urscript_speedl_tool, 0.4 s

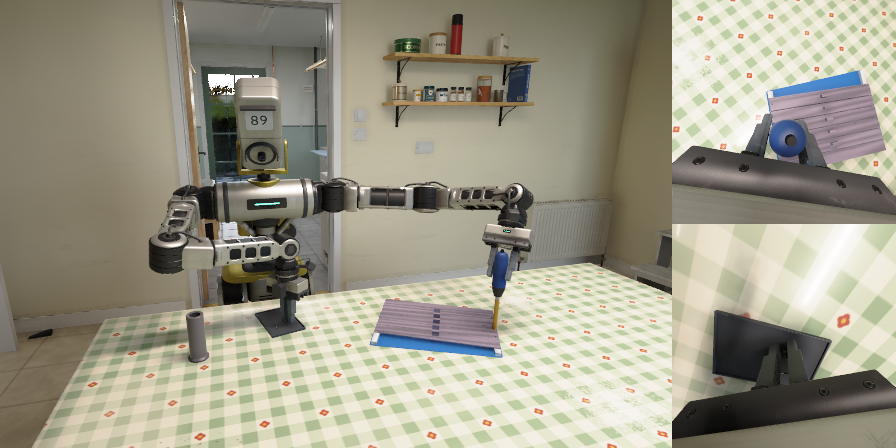R -134 539 1036, 0 100 0, 84 0 -54, 11. L 409 381 963, -31 86 -41, -80 0 60, 34. Base. Camera 554, 0 25 97, 100 0 0

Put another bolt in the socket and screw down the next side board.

speedl(in_tool([-0.011, 0.000, -0.015, 0.00, 0.00, 0.00]), a=5) # right
rq_move(230) # right
speedl(in_tool([0.000, 0.001, 0.001, 0.00, 0.00, 0.00]), a=5) # left
rq_move(255) # left
set_base([0.000, 0.000, 0.000])
